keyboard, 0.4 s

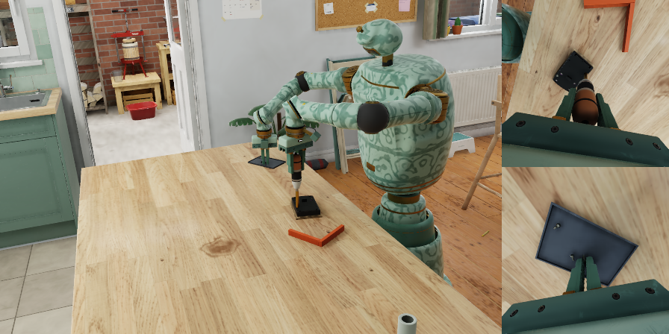R 19 791 2074, 0 100 1, 100 0 -2, 6. L 118 627 1562, -1 100 2, -84 0 -54, 35. Base. Camera 1566, -2 37 93, 100 6 0

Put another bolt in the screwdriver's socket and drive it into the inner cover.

R> d2 r1 s1 x6 L> f1 w1 x34
